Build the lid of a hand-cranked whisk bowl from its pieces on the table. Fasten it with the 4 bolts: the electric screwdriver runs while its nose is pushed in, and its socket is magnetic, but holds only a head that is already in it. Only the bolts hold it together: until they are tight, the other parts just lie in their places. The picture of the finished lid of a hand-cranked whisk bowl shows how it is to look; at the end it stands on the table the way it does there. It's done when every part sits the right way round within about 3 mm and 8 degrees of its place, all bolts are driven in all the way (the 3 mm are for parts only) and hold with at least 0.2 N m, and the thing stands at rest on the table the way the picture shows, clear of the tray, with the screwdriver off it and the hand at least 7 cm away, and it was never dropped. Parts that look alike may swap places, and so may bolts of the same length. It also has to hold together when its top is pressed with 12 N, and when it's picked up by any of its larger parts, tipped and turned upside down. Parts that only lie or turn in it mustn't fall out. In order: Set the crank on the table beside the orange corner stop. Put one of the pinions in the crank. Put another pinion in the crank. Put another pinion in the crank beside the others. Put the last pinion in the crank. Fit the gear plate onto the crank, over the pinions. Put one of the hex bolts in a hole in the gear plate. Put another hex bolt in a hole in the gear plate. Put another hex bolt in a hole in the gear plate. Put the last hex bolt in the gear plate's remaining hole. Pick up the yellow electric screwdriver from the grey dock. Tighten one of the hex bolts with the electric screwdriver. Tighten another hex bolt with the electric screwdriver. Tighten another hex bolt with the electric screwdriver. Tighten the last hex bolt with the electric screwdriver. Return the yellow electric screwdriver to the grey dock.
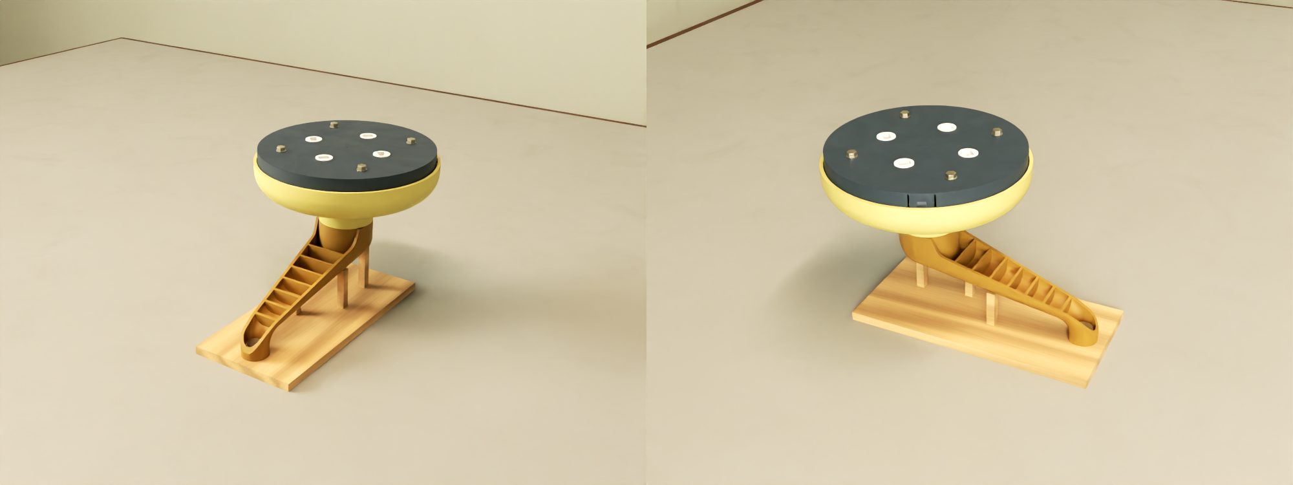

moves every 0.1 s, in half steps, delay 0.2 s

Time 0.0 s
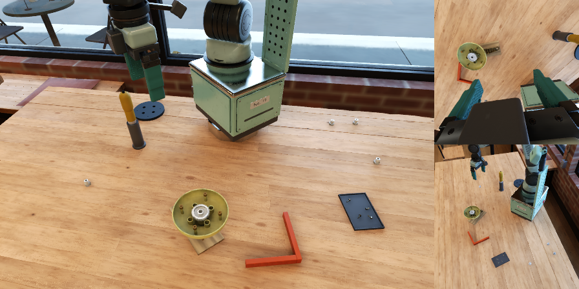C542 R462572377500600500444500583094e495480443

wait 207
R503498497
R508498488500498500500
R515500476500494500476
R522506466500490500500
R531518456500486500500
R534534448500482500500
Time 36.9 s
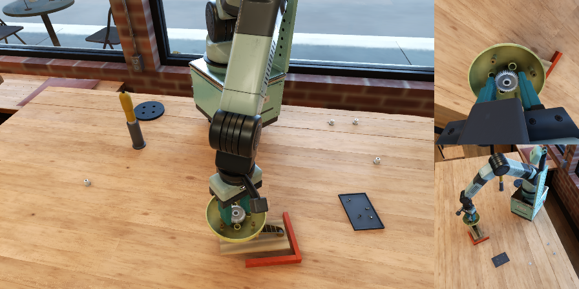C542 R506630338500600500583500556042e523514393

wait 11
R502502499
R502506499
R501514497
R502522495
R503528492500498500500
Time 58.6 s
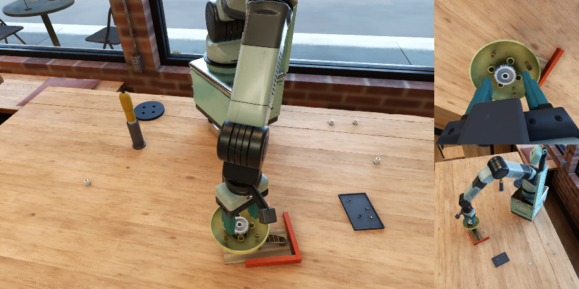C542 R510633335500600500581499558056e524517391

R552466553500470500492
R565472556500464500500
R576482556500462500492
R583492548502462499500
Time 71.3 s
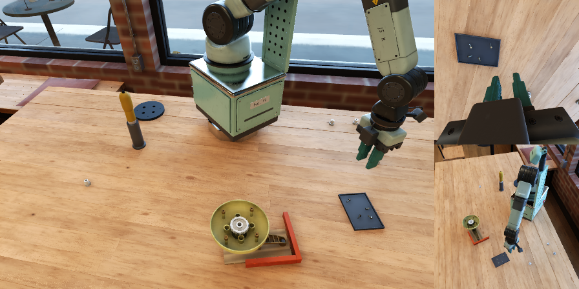C542 R595636381500600501462499593024e562513418

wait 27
R500500500
R497498497500502500500
R490496493500504500500
R478494486500508500500
R469492481500512500500
R463490477500514500500
R458488475500516500500
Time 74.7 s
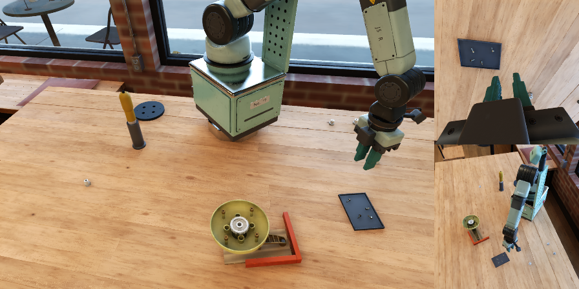C542 R592635379500600501466499594024e561513417

R455488472500516500500
R455488472500516500500
R460490474500516500500
R466490478498514501500
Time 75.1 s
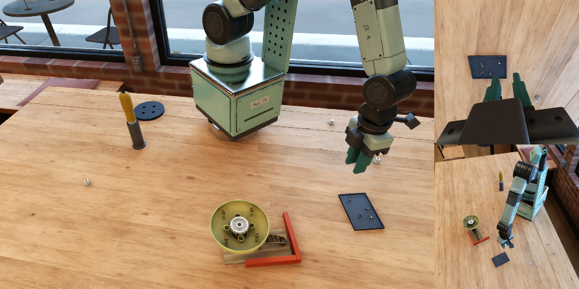C542 R583633373500600501477499597024e556510415

R476492485498510501500
R483496490500506500500
R491498495
hold
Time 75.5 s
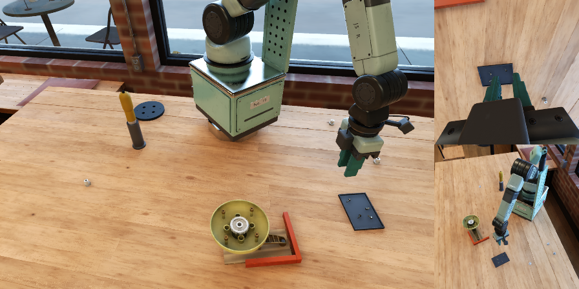C542 R577631370500600500486500599024e553508414

hold
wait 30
R498502501
R496508506503500503500e494504492
R492512512506500504500e484506479
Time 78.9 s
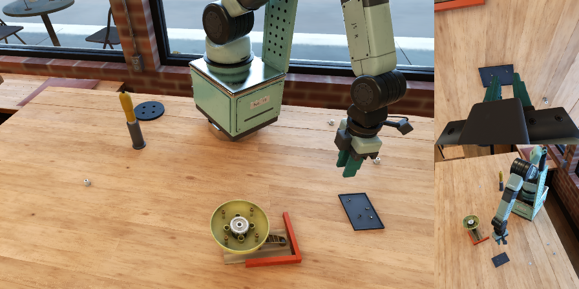C542 R576631369500600501486499599024e552508413

R490514517509500505500e470506467
R489514516507500506500e459508462
R493510510e453508458
Re446508458
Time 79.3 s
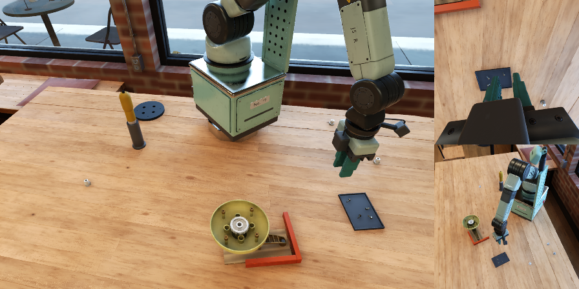C542 R575633371498600504486495599024e549509410

R503496497499498498500e443508460
R508488488496500495500e443506466
R510484483493500494500e448504473
R511486484493500494500e461504480
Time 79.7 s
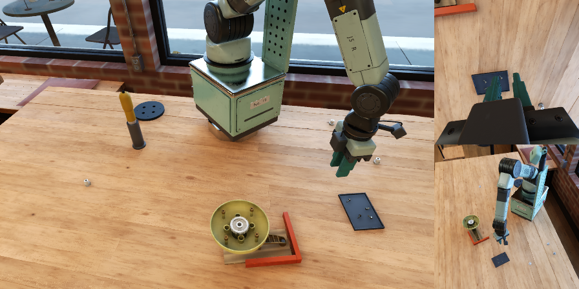C542 R574634372496600505486494599024e538511401

R506490489494500496500e475502487
R503496492
hold
hold
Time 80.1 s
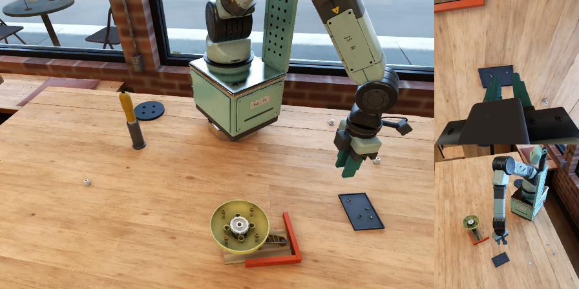C542 R576631369499600500486499599024e530511397

hold
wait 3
Re488506492
R501500502e468516477
Re454524466
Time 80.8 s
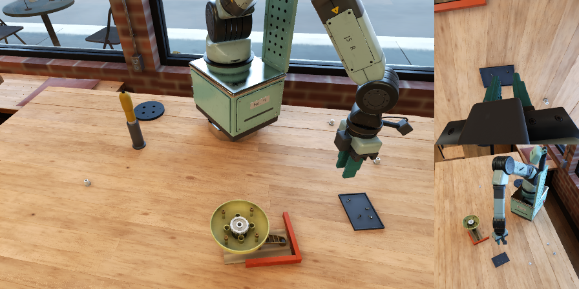C542 R576631369500600500486500599024e530512397

R498500501e449532464
Re448538462
Re445544461
Re448552462
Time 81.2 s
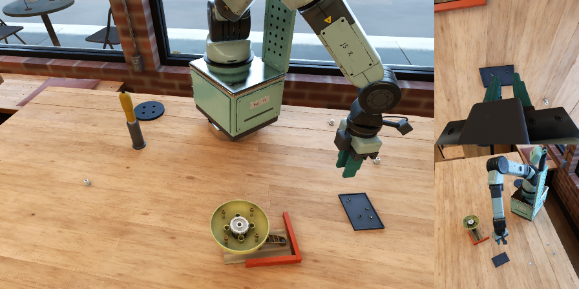C542 R576631369499600500486500599024e522516391

Re446560463
Re449566464
Re451576465
Re458574470
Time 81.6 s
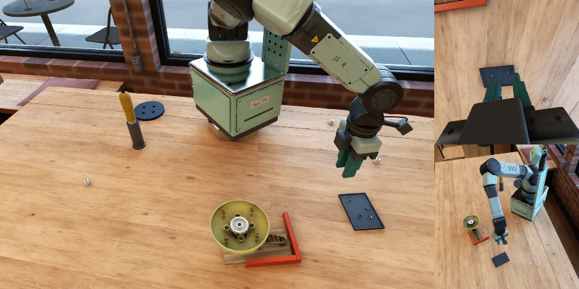C542 R576631369499600500486500599024e510526383

hold
hold
R502500499
Re499506498
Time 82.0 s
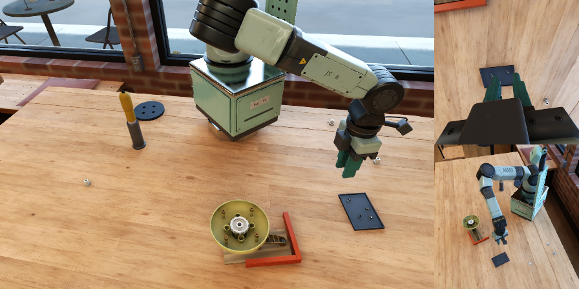C542 R576631369500600500486500599024e502539378

hold
hold
hold
hold
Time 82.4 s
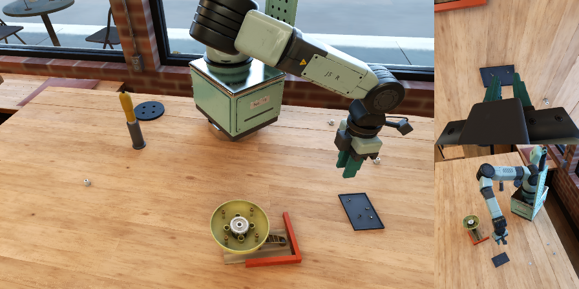C542 R576631369500600500486500599024e502540378

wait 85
R503500503500498500500
R507498506500496500500
R518496512500488500500
R528494518500482500500
R537494525500474500500
R546494530500468500500
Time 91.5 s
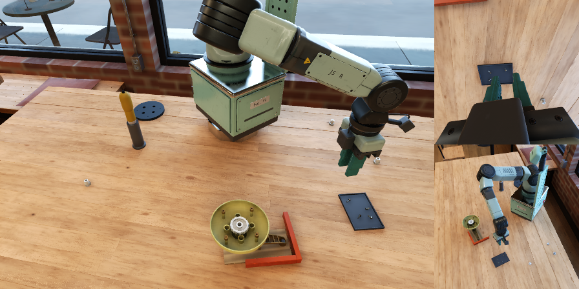C542 R579631370500600500480500598024e503540378

R553498535500462500500
R554504537500460500500
R555512539500460500500
R552518538500462500500
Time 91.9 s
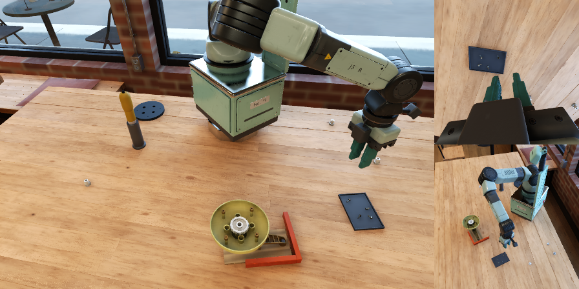C542 R588630377499600500458500591024e512540378

R552522538500460500500
R548526540500460500500
R549528541500460500500
R548528540500462500500
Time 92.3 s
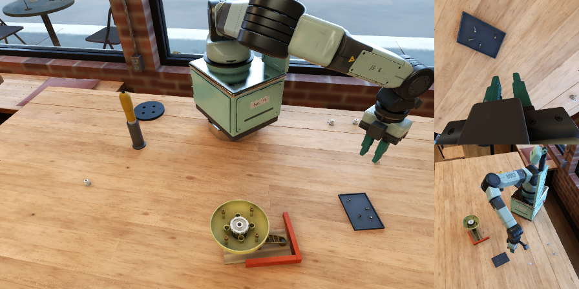C542 R599634384499600500434500575024e523543378

R547526542501462497500
R548524544501460497500
R546524545500460500500
R547526542500462500500
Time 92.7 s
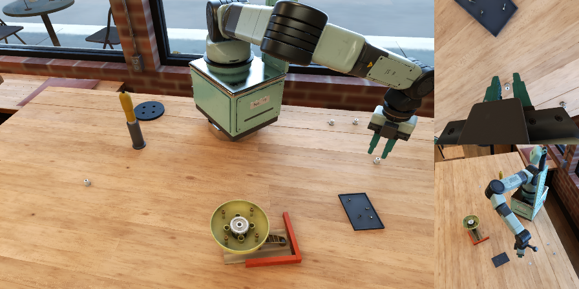C542 R609639393500600500416500554024e534548380

R541528538500466500500
R534532533500470500500
R524532524500478500500
R516532517499486498500
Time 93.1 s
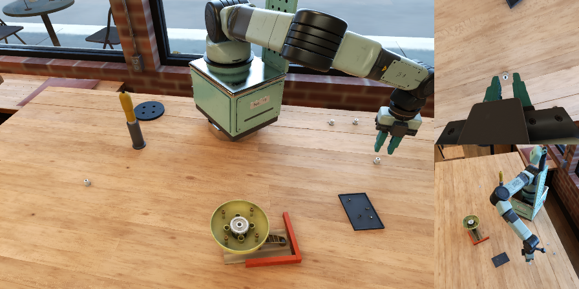C542 R618645401499600500405499530024e545553383

R510524508
R503518503500498500500
R500510500
R500504500
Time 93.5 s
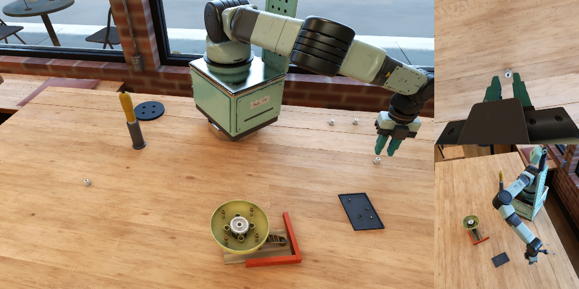C542 R621651404500600499402500521024e550557385

hold
hold
hold
Re567370575
hold
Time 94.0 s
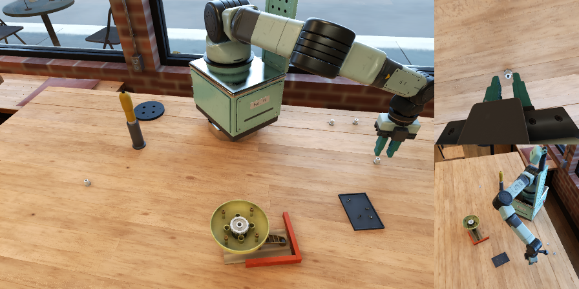C542 R621652404499600500402500521024e551558385

hold
R501496493
hold
hold
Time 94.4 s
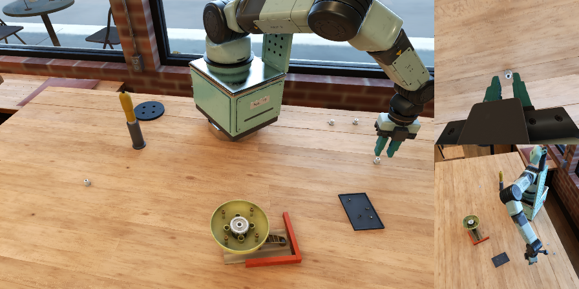C542 R621652404500600500402500521024e559542395

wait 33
R500502500
R498506501
R499514503
R499524503
R499530503
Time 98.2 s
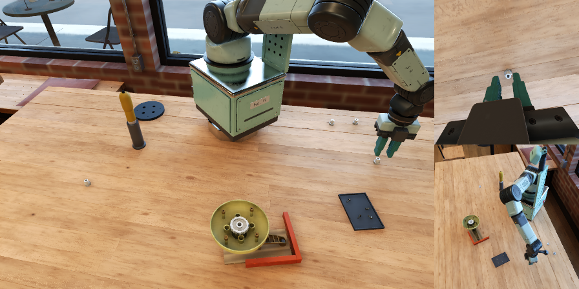C542 R621652404499600500402500521024e559542395

R498530501
R498524501
R498518501
R500510500
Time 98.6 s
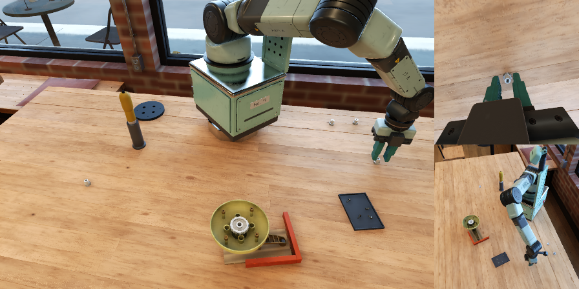C542 R621657405499600500402499521024e561545395

hold
hold
hold
hold
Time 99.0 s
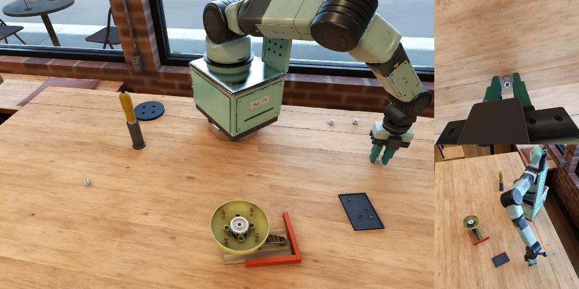C542 R621660405499600500402499521024e561547395

Re525468531
hold
hold
hold
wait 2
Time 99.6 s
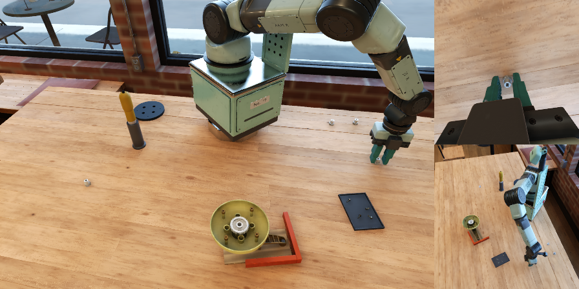C542 R621660405500600500402500521024e565543399

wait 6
R500500500500500500497
R500500500500500500496
R500500500500500500508
hold
R500500500500500500497
hold
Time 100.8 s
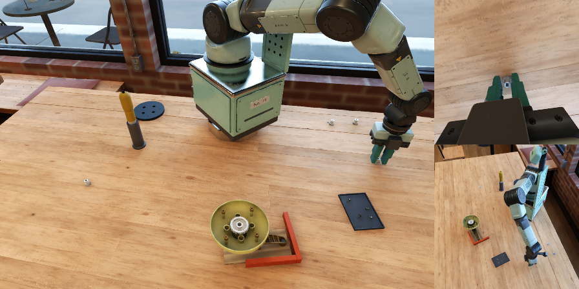C542 R621660405499600500402500521020e565543399

R500500500500500500497
hold
R500500500500500500497
hold
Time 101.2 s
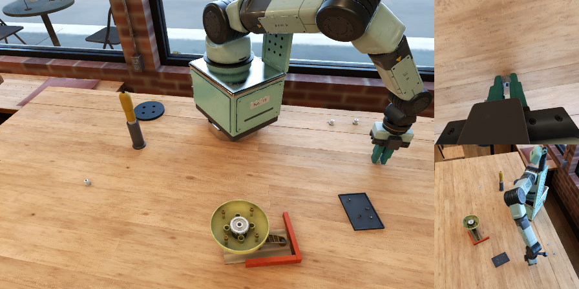C542 R621660405499600500402500521015e565543399

R500500500500500500497
hold
hold
hold
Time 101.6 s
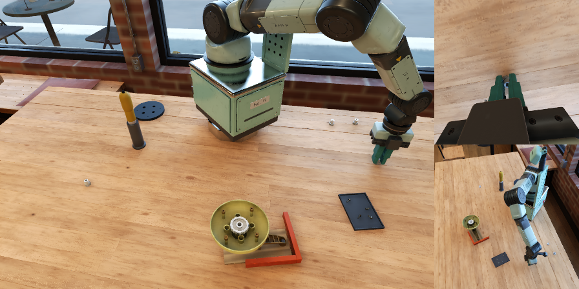C542 R621660405500600500402500521011e564543399

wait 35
R500496500
R500492500
R496484495
R491476489
R480466476
R471460465500502500500
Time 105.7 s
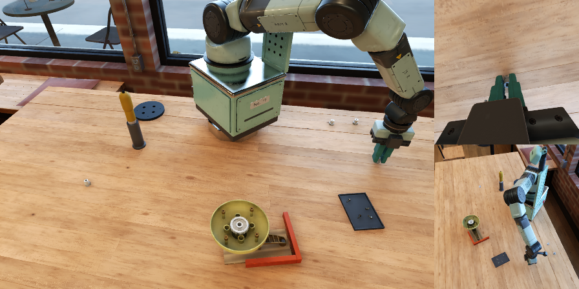C542 R620658404500600500402500521011e564542399

R459458448500504500500
R448458438500504500500
R439460427500504500500
R433464423500504500500
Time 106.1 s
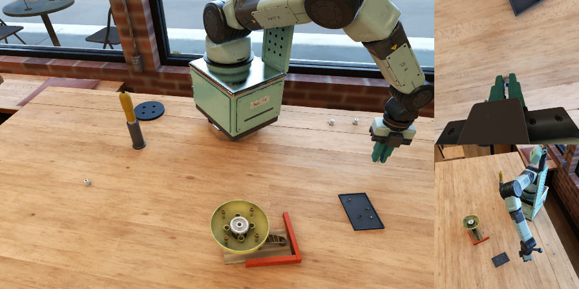C542 R613650396500600500403500523011e557535396

R428468423500504500500
R426470423501504502500
R424472424501506502500
R422472428500506500500
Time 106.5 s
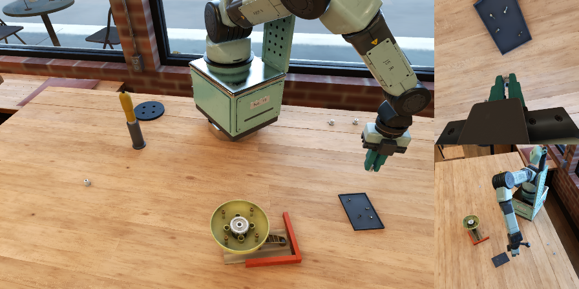C542 R599642381500600500403500525011e543528391

R419472431500504500500
R416472430500504500500
R419474436500504500500
R414472435500504500500
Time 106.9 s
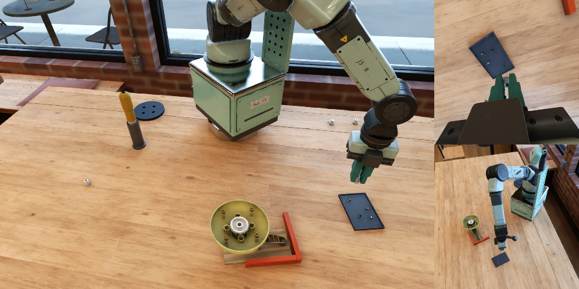C542 R583636366500600500404500529011e528524388

R413472438501506502500
R409472440
R411472443500504500500
R407472443498504501500
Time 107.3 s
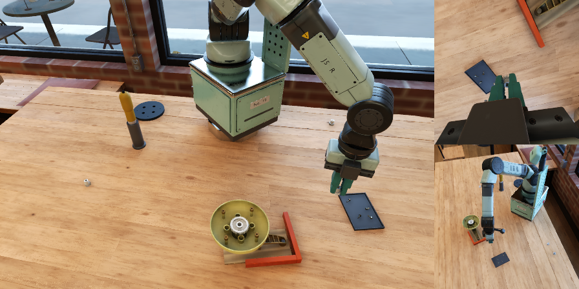C542 R565631353500600501405499532011e514521387

R406476448500506500500
R406480452500506500500
R401484455
R402490456500504500500
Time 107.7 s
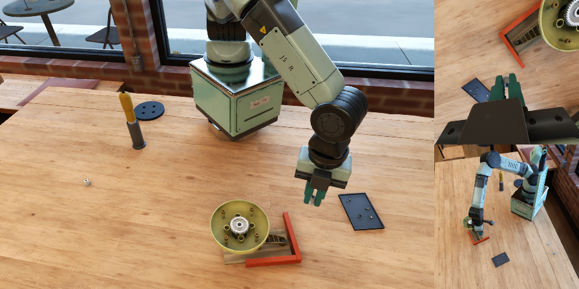C542 R546625342500600501406500535011e501519388

R401496459500506500500
R399504460
R410510466500504500500
R423516471
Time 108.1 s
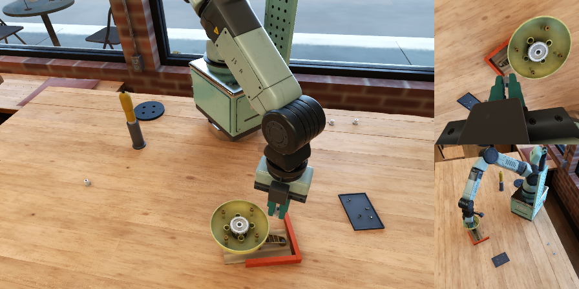C542 R525624333500600500408500539011e489519389

R442518478499502503500
R459518486499502503500
R474516492
R489512496
